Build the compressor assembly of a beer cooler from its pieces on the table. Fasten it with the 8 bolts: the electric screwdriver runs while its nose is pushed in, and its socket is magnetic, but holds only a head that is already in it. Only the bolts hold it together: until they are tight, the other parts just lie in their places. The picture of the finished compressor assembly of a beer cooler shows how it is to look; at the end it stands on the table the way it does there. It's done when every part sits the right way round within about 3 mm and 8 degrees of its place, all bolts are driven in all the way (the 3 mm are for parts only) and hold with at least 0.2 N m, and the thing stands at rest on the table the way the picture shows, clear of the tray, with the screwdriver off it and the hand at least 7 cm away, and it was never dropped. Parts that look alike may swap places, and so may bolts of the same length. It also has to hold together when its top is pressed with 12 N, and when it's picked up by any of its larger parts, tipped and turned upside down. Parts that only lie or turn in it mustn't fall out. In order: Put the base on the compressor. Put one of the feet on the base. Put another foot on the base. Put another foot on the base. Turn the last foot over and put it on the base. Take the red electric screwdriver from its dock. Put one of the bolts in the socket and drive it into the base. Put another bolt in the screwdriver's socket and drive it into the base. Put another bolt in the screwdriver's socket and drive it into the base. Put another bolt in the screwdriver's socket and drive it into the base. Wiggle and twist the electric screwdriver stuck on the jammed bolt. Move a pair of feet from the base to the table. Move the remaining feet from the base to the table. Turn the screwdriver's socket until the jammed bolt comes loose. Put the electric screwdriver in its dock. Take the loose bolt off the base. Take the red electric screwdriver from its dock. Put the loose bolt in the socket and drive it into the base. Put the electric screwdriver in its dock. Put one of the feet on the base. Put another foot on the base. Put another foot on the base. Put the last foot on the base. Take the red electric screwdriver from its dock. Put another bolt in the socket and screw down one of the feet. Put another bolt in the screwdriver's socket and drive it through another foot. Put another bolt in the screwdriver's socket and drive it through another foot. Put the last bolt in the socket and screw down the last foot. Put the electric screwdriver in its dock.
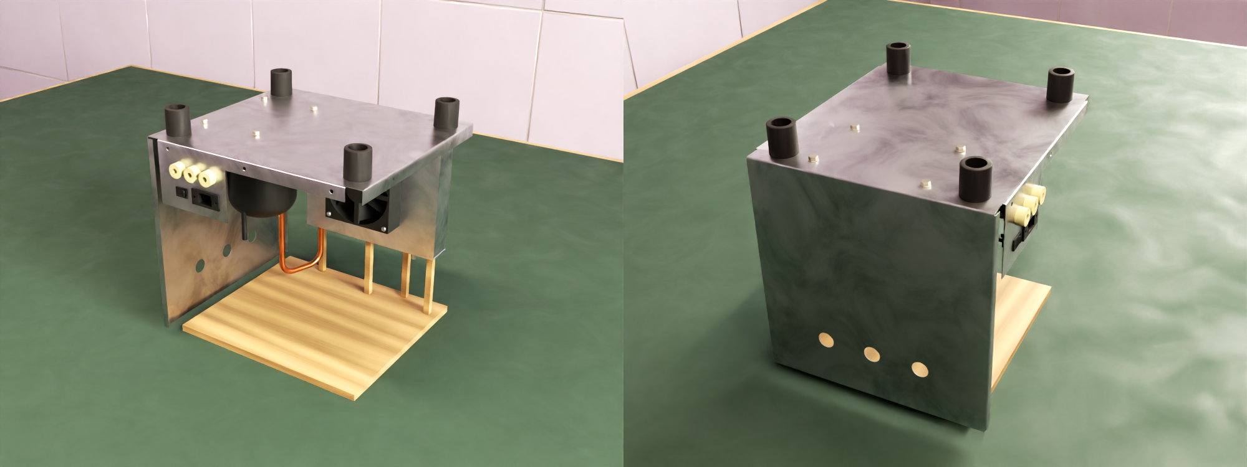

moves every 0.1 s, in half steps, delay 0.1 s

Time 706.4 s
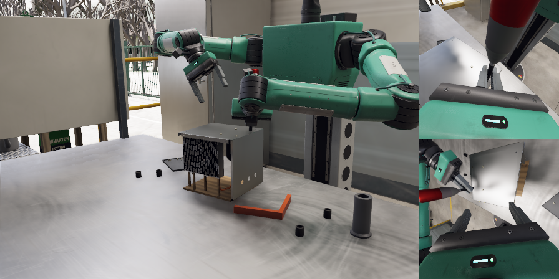C514 R503540560538581456422554532090e454497673 L531560534506552585599505490009e620541482

hold
hold
L497498503499488501500
L494498503499472501500
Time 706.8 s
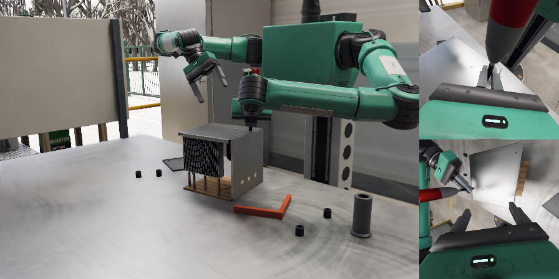C514 R503540560538581456422554532090e454497673 L531560534501553585600505496010e621541482

L494498503500464500500
L494498500500464500500
L494498500500464500500
L494498500501464499500
